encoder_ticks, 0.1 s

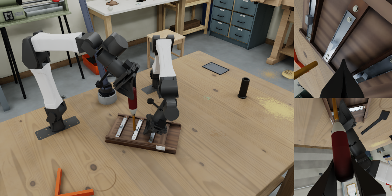R joints 40 -5 91 49 89 -1, 349 -52 243, 53 47 -70, -66 75 0, 35. L joints 32 33 89 42 57 10, 361 -8 32, -10 -58 -81, 42 71 -56, 0. Camera 1027 -464 782, -67 47 -58, 59 81 -2
2507,1993,3079,2604,3063,2039,35,2415,2422,3061,2530,2697,2167,0

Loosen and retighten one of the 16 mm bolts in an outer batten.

2507,1993,3079,2604,3062,2039,30,2415,2422,3061,2530,2698,2167,0
